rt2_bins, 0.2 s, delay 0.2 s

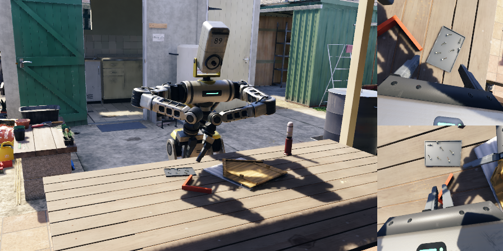R 421 -283 140, -34 0 -94, -1 100 1, 12. L 317 -194 87, 0 -51 -86, -100 0 0, 97. Base. Camera 1786 -891 666, -88 40 -25, 41 91 3

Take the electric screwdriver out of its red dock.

0 112 135 112 128 128 128 228 133 158 145 136 129 147 49 128 128 128
